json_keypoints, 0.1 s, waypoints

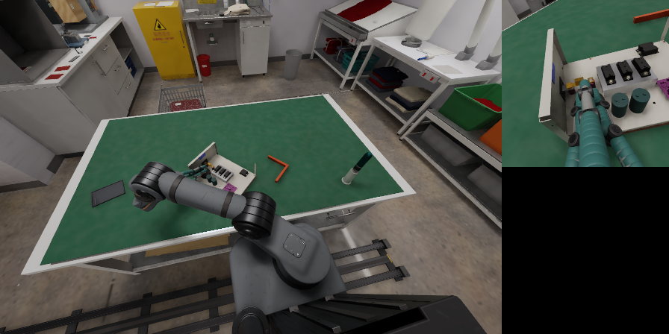R 566 281 73, 64 -67 -38, -49 -74 46, 9. Base. Camera 12 152 773, 58 -13 -80, -22 -98 0
{"arm": {"points": [488.9, 361.3, 118.7, 572.7, 291.8, 66.3, 558.4, 270.4, 79.8]}, "base": [0.0, 0.0, 0.000]}

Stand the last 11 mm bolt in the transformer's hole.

{"arm": {"points": [485.7, 363.6, 109.3, 570.9, 291.9, 62.6, 557.2, 272.4, 75.3]}, "base": [0.0, 0.6, 0.000]}
